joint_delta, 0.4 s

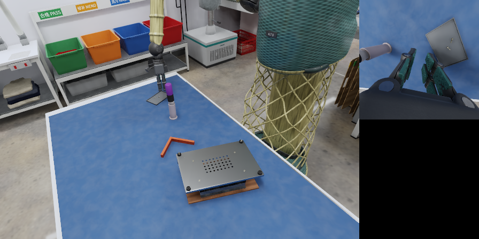R joints 132 37 -7 115 -31 -12 -152, 591 -440 120, 9 19 -98, -52 -83 -21, 26. Torso joints 758. Base. Camera 1187 671 831, -42 -67 -61, -81 59 -9

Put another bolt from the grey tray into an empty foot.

R430353391491414724551500 T501 B500500500
